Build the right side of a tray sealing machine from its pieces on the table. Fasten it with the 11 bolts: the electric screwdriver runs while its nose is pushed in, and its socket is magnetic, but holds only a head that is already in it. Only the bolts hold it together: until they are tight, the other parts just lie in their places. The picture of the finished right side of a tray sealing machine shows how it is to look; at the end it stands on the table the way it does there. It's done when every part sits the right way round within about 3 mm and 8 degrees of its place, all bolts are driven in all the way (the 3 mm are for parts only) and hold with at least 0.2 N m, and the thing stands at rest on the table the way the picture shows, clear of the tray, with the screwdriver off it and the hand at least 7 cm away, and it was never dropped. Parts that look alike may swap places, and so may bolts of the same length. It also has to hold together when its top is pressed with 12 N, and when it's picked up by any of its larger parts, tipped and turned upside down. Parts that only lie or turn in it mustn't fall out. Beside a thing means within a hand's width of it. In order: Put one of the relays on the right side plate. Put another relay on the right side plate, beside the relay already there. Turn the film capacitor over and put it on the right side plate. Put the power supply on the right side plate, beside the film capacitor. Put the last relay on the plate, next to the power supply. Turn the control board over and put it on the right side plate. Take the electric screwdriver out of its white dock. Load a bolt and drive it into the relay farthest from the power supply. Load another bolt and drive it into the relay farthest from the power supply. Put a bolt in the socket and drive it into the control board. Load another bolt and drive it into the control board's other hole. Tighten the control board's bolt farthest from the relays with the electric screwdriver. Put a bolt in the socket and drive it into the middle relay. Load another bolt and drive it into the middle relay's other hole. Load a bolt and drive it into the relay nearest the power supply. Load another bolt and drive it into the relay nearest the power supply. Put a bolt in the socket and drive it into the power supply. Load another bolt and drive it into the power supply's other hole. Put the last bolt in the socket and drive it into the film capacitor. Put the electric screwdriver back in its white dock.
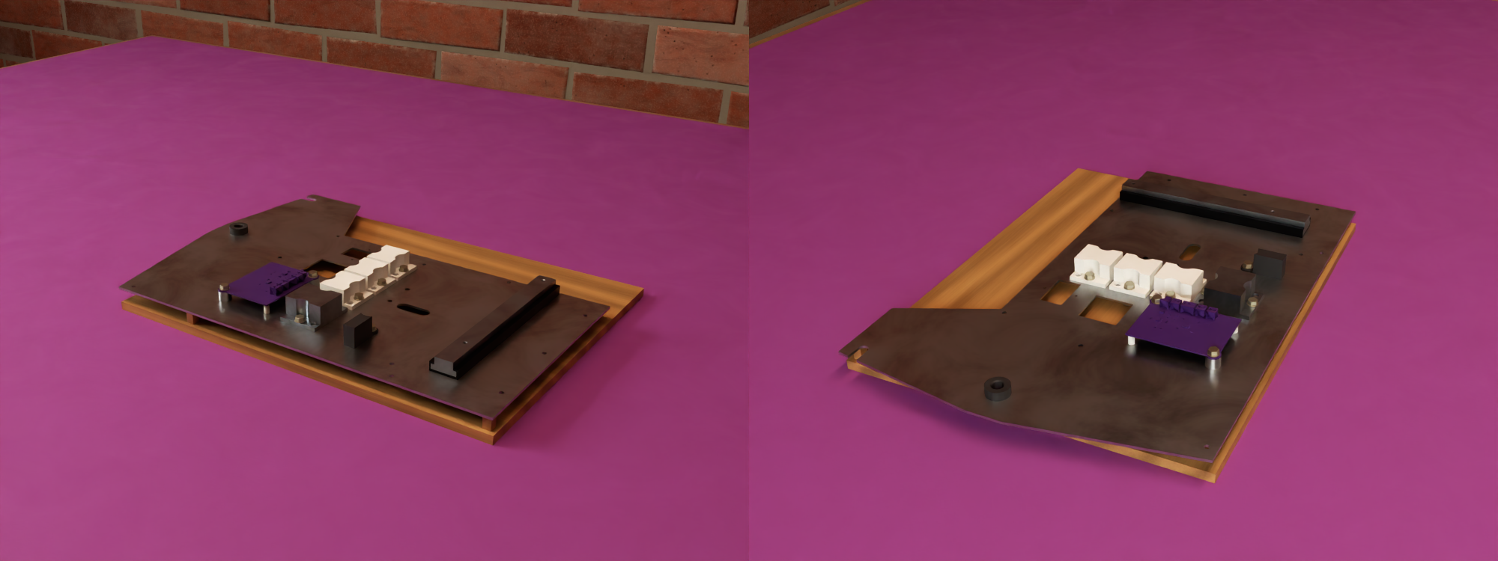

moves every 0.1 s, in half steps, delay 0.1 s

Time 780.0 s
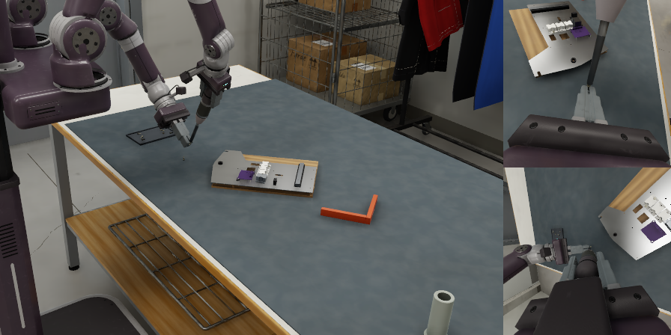C527 R472655662487585552567546442036e451545613 L455697677552565445427500431002e393601689

hold
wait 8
R497498499
R496500502
R496502500
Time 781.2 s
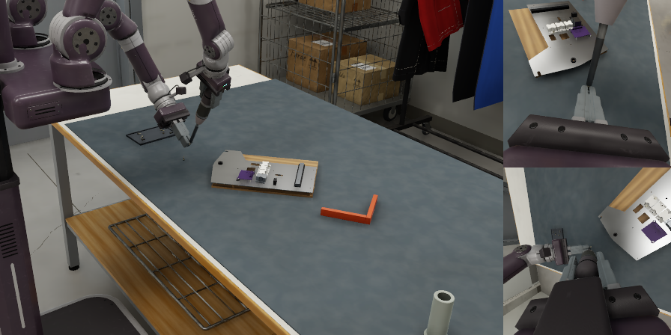C527 R472655662487585552567546442036e451546614 L455697677552565445427500431002e393601689

R496502500
R494504501
R495504503 L500496500
hold
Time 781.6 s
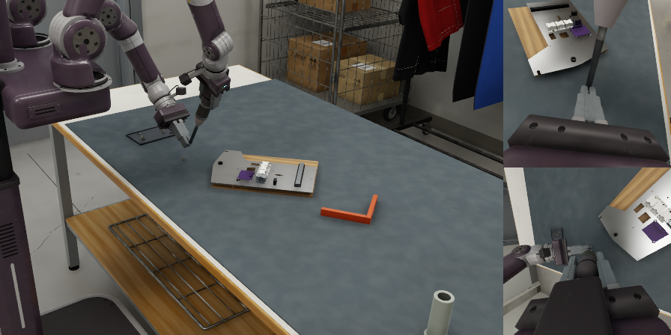C527 R472656662487585552567546442036e451547614 L455698677551566445427499431002e393601689

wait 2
R496498500
R497496497
R498494496
hold
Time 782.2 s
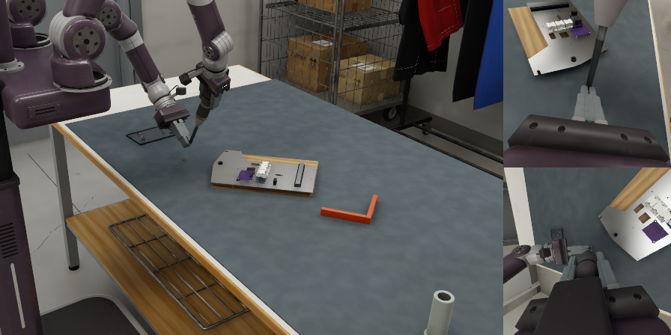C527 R472656662487585552567546442036e451546614 L455698677551566445427499431002e393601689

hold
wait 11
R496500500
R495502503
R495504503
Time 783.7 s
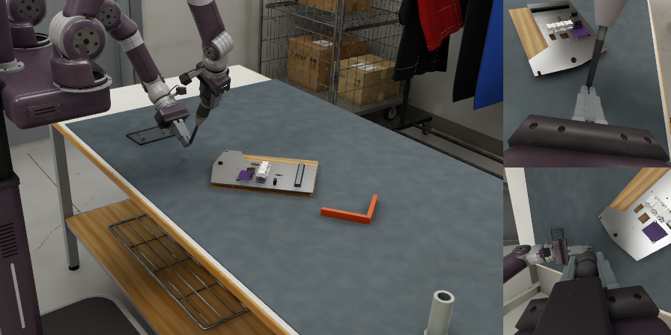C527 R472656662487584552567546442036e451546614 L455697677551566445427500431002e393601689

R495506503
hold
R496500500
hold
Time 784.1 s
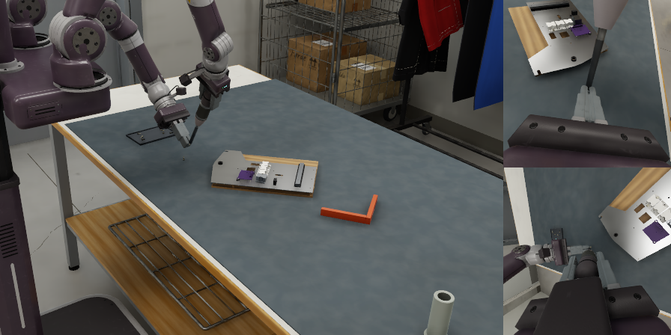C527 R472657663487585552567546442036e451547614 L455698677551566445427499431001e393601689

R494500501 L501496497
R496498500
R497496499500500500500 L497498499500500500500
hold
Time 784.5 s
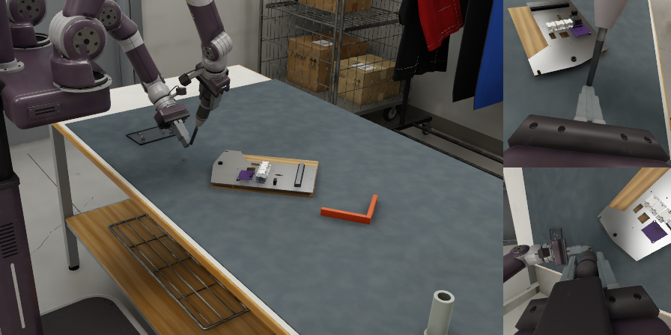C527 R472657662488585551567545441036e451547614 L455698677551566445427499431000e393601689

hold
hold
hold
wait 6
L499496498500500500514
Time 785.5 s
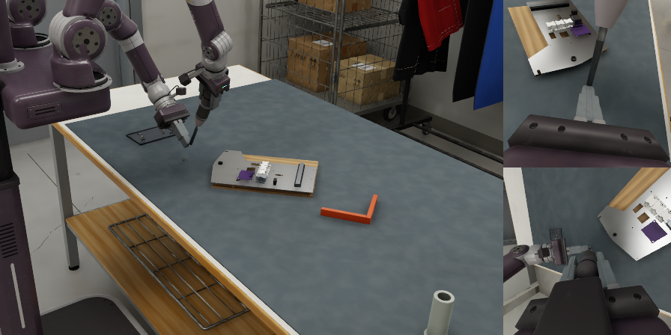C527 R472657662488585551567545441036e451547614 L455698677551566445427499431000e393601689

L499496498500500500510
hold
hold
hold
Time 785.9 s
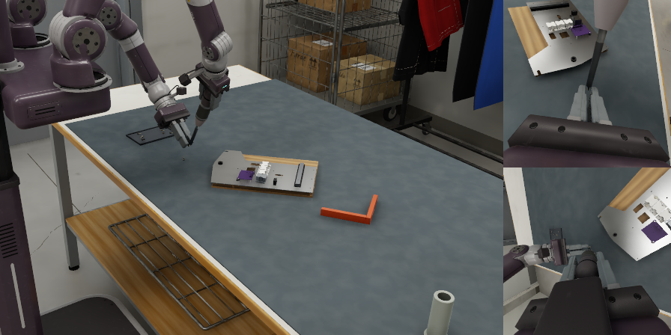C527 R472657662488585551567545441036e451547614 L455698677551566445427499431010e394601689

hold
R501492497
R504482494
R505476491
R505476491
